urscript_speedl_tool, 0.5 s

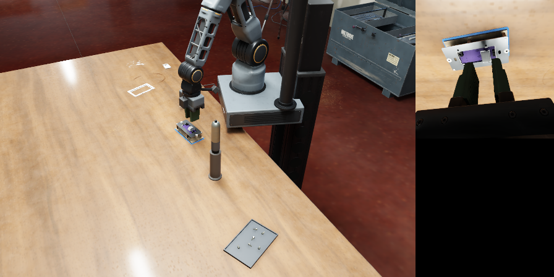R -63 839 1228, 0 100 -1, 59 -1 -81, 22. Base. Camera 934, 0 61 79, 100 0 0

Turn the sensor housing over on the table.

speedl(in_tool([0.000, 0.000, -0.014, 0.00, 0.00, 0.00]), a=5)
rq_move(195)
set_base([0.000, 0.000, 0.000])
